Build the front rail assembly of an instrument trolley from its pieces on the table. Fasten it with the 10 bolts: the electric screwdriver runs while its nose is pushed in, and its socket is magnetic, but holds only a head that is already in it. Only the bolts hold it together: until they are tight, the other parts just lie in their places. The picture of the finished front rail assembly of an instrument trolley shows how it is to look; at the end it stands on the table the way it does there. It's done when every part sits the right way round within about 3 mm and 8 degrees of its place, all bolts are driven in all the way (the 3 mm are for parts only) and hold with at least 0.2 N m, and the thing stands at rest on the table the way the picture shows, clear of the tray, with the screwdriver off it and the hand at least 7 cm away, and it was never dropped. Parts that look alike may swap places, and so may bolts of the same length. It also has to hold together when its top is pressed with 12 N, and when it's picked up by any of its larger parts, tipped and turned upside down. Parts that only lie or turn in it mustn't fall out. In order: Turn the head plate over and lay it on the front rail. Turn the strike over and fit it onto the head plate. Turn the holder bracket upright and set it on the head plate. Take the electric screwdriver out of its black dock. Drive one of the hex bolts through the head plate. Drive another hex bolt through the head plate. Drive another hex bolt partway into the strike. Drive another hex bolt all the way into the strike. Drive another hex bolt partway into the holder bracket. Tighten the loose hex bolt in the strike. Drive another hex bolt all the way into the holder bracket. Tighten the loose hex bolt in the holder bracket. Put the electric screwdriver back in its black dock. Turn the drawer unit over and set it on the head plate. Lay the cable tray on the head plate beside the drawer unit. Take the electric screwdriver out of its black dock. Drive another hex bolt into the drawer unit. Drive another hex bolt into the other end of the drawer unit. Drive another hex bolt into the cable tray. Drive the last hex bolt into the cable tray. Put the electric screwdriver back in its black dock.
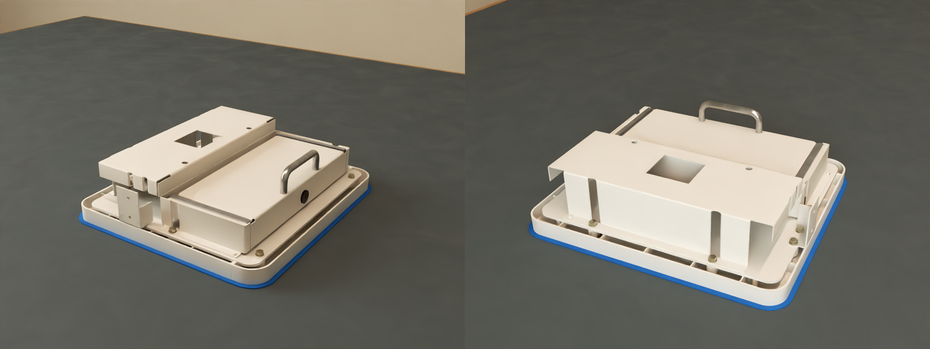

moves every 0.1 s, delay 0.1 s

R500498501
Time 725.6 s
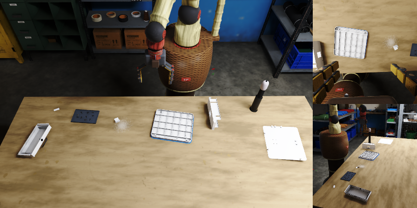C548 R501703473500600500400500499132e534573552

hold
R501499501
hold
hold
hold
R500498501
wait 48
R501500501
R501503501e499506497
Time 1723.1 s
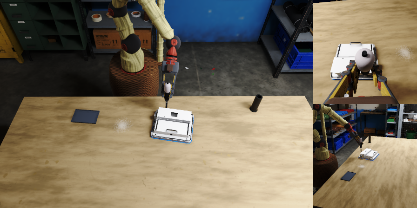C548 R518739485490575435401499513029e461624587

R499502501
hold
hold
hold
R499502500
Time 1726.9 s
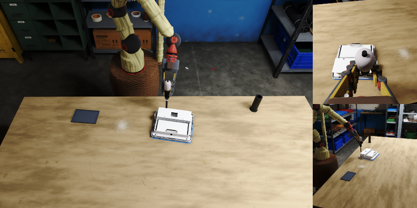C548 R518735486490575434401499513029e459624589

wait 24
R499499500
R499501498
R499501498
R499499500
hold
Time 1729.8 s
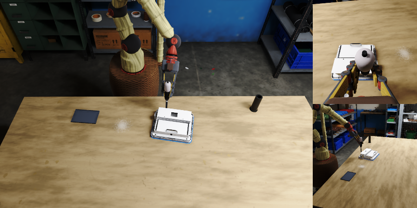C548 R518737485490575435401499513029e460624588

hold
hold
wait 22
R499499501
R499500501
R499501500
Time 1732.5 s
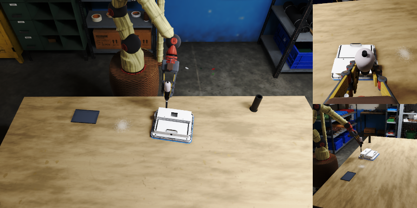C548 R518737485490575434401499513029e460624588

R499501500
R498500501
R499500502
R499498501
hold
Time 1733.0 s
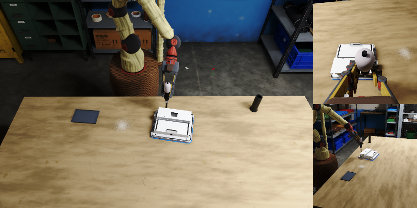C548 R518738485490575434401499514029e461624588

hold
hold
hold
hold
hold
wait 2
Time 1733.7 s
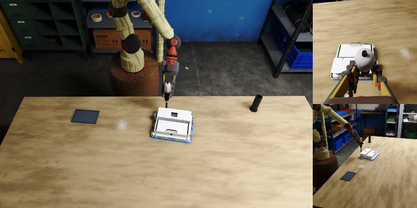C548 R518738485490575435401499513029e461624588

hold
hold
hold
hold
hold
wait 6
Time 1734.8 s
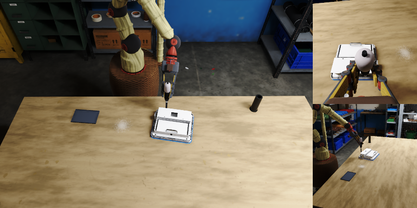C548 R518738485490575435401499513029e461624588

hold
hold
hold
hold
hold
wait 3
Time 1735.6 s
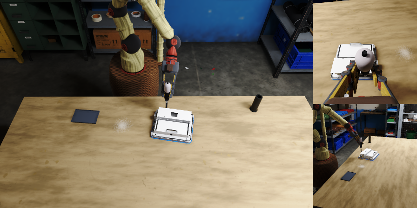C548 R518738485490575435401499513029e461624588

hold
R499499501
R499501502
R499503502
R499503501
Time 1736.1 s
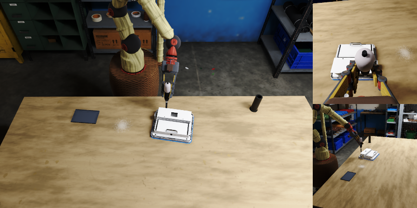C548 R518738485490575434401499514029e461624588

R499502501
R499502501
R499503501
hold
hold
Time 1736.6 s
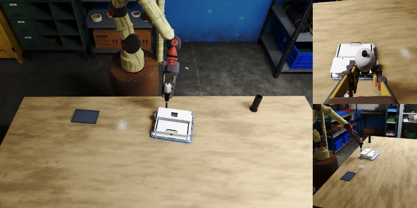C548 R518739485490575435401498514029e462624587

hold
R499503501
R499503501
hold
hold
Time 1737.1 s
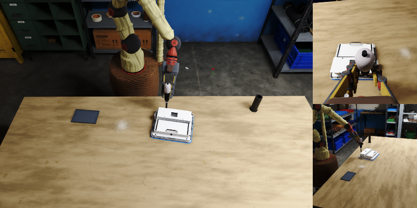C548 R518739485490575434401498513029e462625587

hold
R499503501
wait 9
R499502501e495512504
R499499501
R498496501
R498492502
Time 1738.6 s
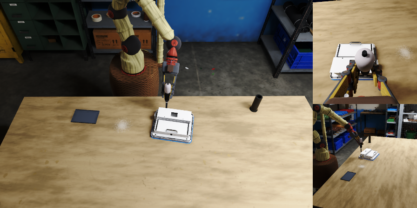C548 R518739485489575435401498514029e461627588

R499493502
R500490503
R500490503
hold
R499496501
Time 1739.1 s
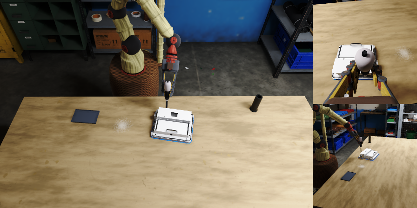C548 R518736486490575434401499513029e459627590

R499497501
hold
hold
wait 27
R499492502
R499482503
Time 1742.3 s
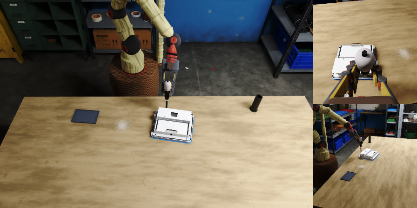C548 R518735486490575434401499513029e458627590

R505473502501498500500
R515468499503495501500
R528468496505491502500
R540472495506488503500
R547479495507485503500
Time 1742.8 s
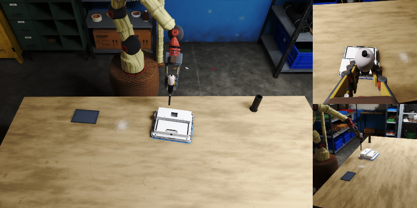C548 R524723486494577437400497506029e457624591

R550483495507483502500
R551486496507482501500
R554488497506482500500
R555489497505481500500
R554490497505481500500
